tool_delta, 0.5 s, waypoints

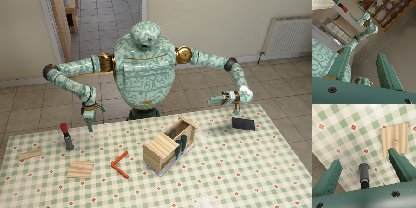R -332 1068 1022, -2 100 -3, -3 -3 -100, 80. L 315 986 1130, -98 0 -20, 10 -86 -49, 44. Base. Camera 1318, 1 67 74, 100 -1 0

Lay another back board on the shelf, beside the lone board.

R301477494503503460499 L500500500500500500500 B500500500
